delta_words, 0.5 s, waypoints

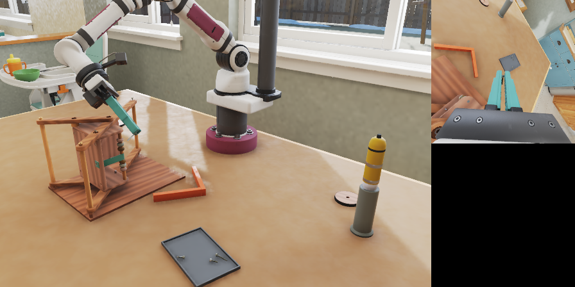R -184 303 782, 64 64 -43, -6 -51 -86, 6. Camera 1261, 0 40 92, 100 0 0

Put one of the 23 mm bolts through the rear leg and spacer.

R left 92 up 51 away 23 tipaway 2 cw 29 tipright 25 close 6
